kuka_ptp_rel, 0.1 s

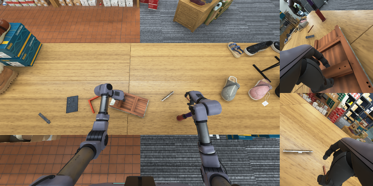R joints -8 21 117 16 -70 10, 440 -351 931, 0 1 -100, 100 0 0, 26, tips 15 18 124, 23 75 126, 5 44 74, -11 40 66, -27 38 59. L joints 19 -1 71 37 -88 -95, 481 162 800, 6 -1 -100, 5 100 -1, 13, tips 15 -27 124, 22 -65 125, 5 -45 63, -12 -43 56, -28 -40 51. Torso joints 558. Base. Head 0 69. Camera 216 0 1645, 36 0 -93, 0 -100 0

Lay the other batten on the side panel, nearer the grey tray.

R: GRIP(25.6)
L: PTP_REL {A1 -0.08, A2 -0.03, A3 0.01, A4 -0.02, A5 0.06, A6 -0.03}
L: GRIP(0.0)
